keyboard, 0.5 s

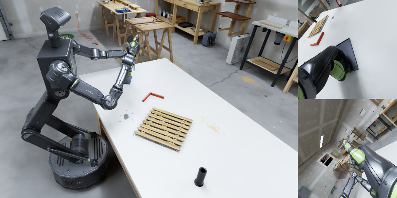R -117 501 1375, -48 -11 87, 87 -15 47, 0, tips 66 95 79, 22 35 64, 6 32 58, -11 29 52, -27 35 68. L -187 943 1626, -4 100 -1, -12 1 99, 0, tips 18 -40 105, 19 -53 107, 6 -44 69, -10 -40 61, -21 -40 55. Base. Camera 942, 2 59 81, 100 -4 0

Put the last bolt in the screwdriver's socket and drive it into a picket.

L> r10 thumb 0 2 1 index 0 -1 1 middle 0 0 -1 ring -1 -1 0 little -1 0 0
